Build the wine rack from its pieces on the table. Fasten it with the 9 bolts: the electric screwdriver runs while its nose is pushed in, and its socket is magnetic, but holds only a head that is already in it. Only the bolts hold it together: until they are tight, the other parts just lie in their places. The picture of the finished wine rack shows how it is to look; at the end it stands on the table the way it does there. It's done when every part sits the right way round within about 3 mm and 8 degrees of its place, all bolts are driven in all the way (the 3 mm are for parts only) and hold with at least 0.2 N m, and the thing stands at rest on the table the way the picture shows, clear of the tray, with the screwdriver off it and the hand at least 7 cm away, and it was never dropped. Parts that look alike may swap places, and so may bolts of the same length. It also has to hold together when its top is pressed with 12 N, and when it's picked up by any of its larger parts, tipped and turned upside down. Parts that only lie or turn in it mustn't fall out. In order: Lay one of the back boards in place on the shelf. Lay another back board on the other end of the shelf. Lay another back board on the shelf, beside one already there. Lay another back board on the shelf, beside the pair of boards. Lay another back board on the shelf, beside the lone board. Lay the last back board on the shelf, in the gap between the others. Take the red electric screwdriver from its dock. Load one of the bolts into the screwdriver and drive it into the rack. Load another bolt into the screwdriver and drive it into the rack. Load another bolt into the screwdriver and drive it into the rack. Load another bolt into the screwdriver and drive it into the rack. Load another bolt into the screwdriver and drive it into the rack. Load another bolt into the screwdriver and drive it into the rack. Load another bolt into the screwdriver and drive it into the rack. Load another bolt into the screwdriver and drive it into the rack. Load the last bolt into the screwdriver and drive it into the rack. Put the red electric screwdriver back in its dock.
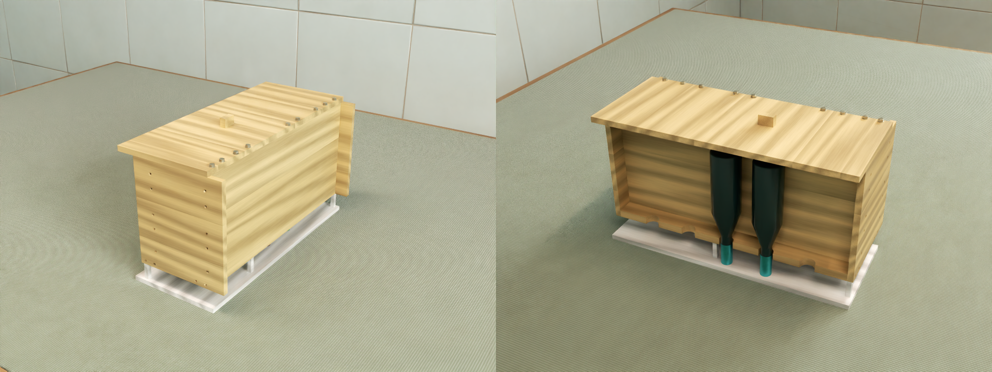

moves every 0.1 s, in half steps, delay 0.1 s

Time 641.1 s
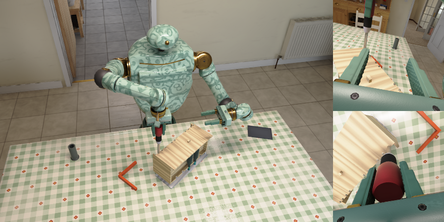C542 R495749484501600497402500481036e430695521 L548750514402508484484500599061e596786582

R492474521 L506492500512500441500
R483470544 L508490503514500431500e566400457
R478484565 L508490506515500426500
R474504579500502500500 L511490506515500423500
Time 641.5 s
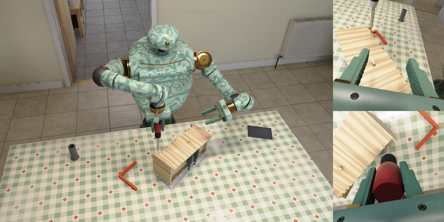C542 R493744490501600498402501481036e424691523 L548748514415551487484499599061e610766573

R471518585 L517490504515500423500
R468518584 L518486503513500424500e510372445
R469518586 L517480504515500426500
R469520586 L514478507513500427500
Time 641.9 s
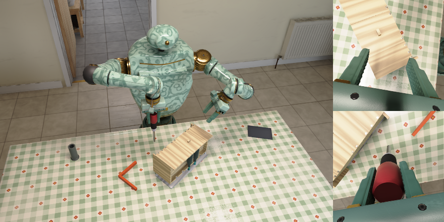C542 R486749510501600497402501482036e413693525 L551747514463593496484498599061e613738562

R468522582 L515480505511500437500e480368472
R471522576503502500500 L514484504507500451500e480386486
R479516561 L510488502505498472500
R486510544 L504494502502500490500
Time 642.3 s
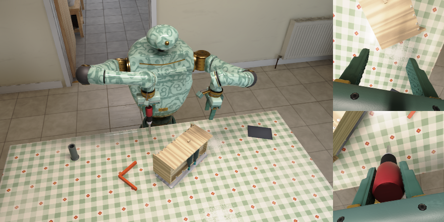C542 R481753524501600498402501482036e406695527 L554745515497600501483499598061e609716558

R493504528 L501500501500500497500
hold
hold
hold
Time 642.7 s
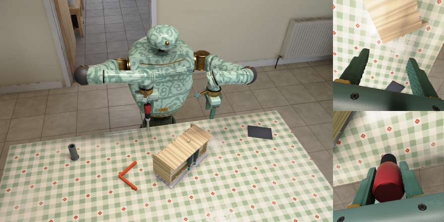C542 R480754529501600499402501482036e405695527 L554744515500600501482499598061e609715558

hold
hold
B500497500
B500491500
B500483500
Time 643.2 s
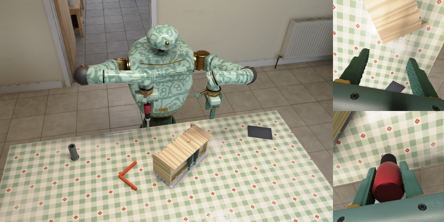C542 R479754528501600498402500482036e403695527 L553745515499600501482499598061e607715558

B500476501
B500469501
B500462501
B499456501
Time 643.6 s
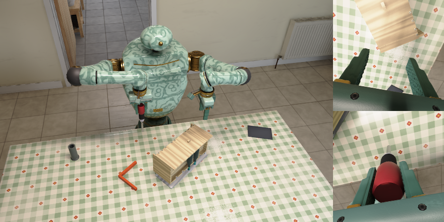C542 R468754527501600498402501482036e391695524 L542745513499600501482499598061e594715555

B499451501
B500446501
B500442501
B500440501
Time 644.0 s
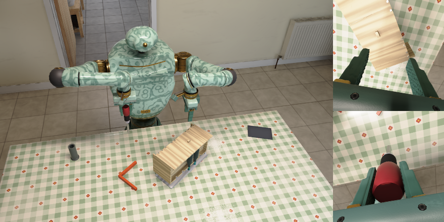C542 R447754523501600498402501482036e368695520 L521744509500600501482499598061e572715552

R499498501 B500438501
B499437502
B499437502
R500498503499500501500 B500438501
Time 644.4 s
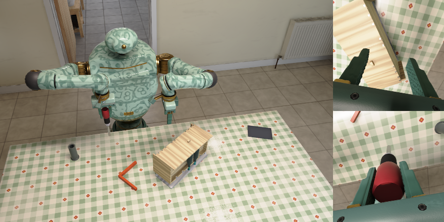C542 R421754518501600499402501482036e342695515 L495744505500600501481499598061e546715548

B500440501
B500443501
B500447501
R501496501 B500451501
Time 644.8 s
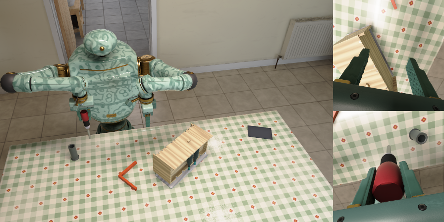C542 R393754513501600498402500481036e319695510 L468744500500600501481499598061e522715543

B499457501
B499463501
B500470500
B500477500
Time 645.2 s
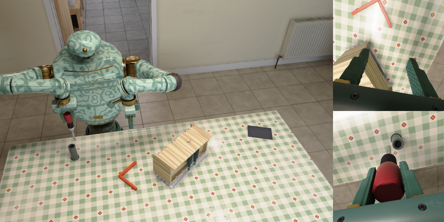C542 R377754510501600498402500481036e303695507 L452744497500600501481499598061e506715541

L503500500 B500485500
B500493500
hold
hold
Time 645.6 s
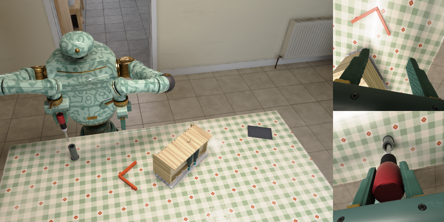C542 R373754509501600498402500481036e299695506 L448744496500600501481499598061e502715540

hold
hold
hold
hold
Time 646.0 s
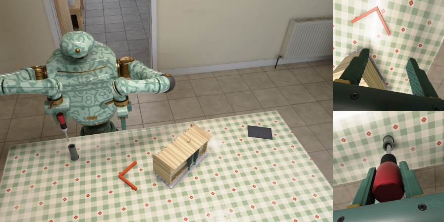C542 R374754509500600498402500481036e299695506 L448744496500600501481499598061e502715540

hold
hold
hold
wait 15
R500508503
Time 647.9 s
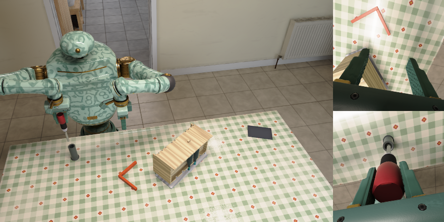C542 R374754509500600498402500481036e299695506 L448744496500600501481499598061e502715540

R500524506
R501538510
R501544513
R499548514
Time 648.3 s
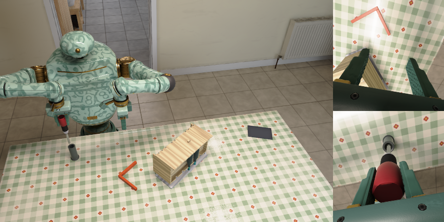C542 R374762510500600498402500481036e300699504 L448744496500600501481499598061e502715540

R498548513
R498550510
R501554504
R501556501
